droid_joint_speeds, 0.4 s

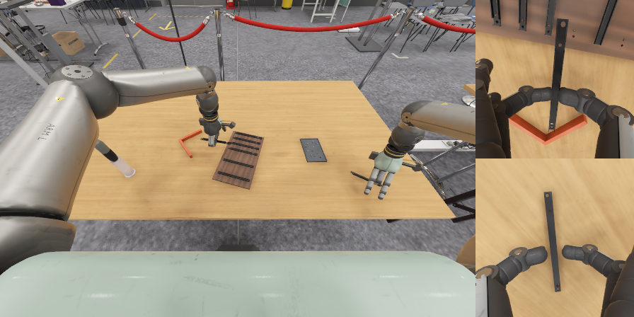R joints 102 62 -133 73 -73 10 -46, 450 -591 28, -20 -12 -97, -83 56 10, 16, tips 0 -18 129, 23 101 131, 0 16 131, -23 103 129. L joints 94 15 -109 71 -71 7 135, 628 102 71, 6 -1 -100, -98 21 -6, 3, tips 0 12 129, 23 -79 145, 0 -9 131, -23 -78 145. Torso joints 688. Base. Head 0 55. Camera 128 -2 644, 57 0 -82, 0 -100 0

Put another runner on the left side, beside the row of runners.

[0.00, 0.00, 0.00, 0.01, 0.00, 0.00, 0.00, 0.88, 0.000, 0.000, 0.000, 0.000, 0.000, 0.000, 0.000, 0.000, 0.000, 0.000, 0.000, 0.000, -0.09, -0.34, 0.11, 0.02, -0.06, -0.11, 0.20, 1.00, 0.000, 0.000, 0.000, 0.000, 0.000, 0.000, 0.000, 0.000, 0.000, 0.000, 0.000, 0.000, 0.000, 0.000, 0.000, 0.000, 0.00, 0.00]
